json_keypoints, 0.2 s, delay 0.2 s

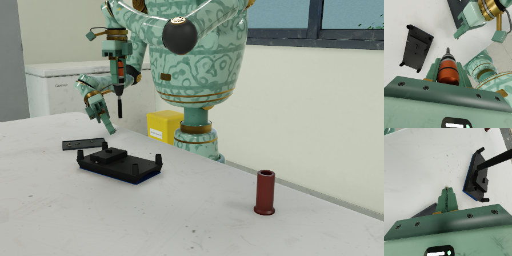R 356 -42 63, -2 75 -66, 46 59 66, 3. L 353 21 244, 0 0 -100, -86 -50 0, 36. Base. Camera 968 1070 395, -64 -72 -25, -75 66 0
{"right": {"points": [358.4, -132.3, 141.3, 350.4, -48.5, 55.0, 360.8, -35.1, 70.0]}, "left": {"points": [353.0, 21.1, 363.7, 328.6, 6.9, 243.8, 377.2, 35.2, 243.7]}, "base": [0.0, 0.0, 0.000]}

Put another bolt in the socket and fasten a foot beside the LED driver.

{"right": {"points": [354.2, -128.0, 116.6, 342.2, -19.7, 65.2, 360.5, -16.1, 72.5]}, "left": {"points": [353.5, 21.5, 364.3, 333.1, 9.4, 244.3, 373.5, 32.8, 244.2]}, "base": [0.0, -0.1, 0.000]}
